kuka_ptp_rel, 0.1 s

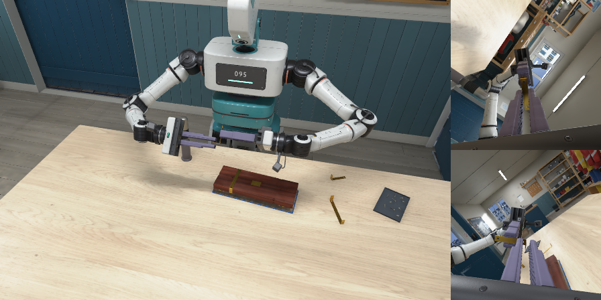R joints 45 43 -43 97 -41 55 -27, 475 -27 259, 0 100 0, 71 0 -71, 13. L joints 64 53 -68 104 -19 42 51, 451 8 283, 0 -100 0, 71 0 71, 11. Torso joints 285. Base. Camera 1334 226 938, -76 -18 -62, -24 97 0

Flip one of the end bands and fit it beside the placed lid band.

R: PTP_REL {A1 -0.19, A2 0.35, A3 0.34, A4 -0.21, A5 0.34, A6 0.54, A7 -0.25}
L: PTP_REL {A1 -0.14, A2 0.25, A3 0.13, A4 -0.07, A5 0.02, A6 0.31, A7 -0.29}
L: GRIP(0.4)
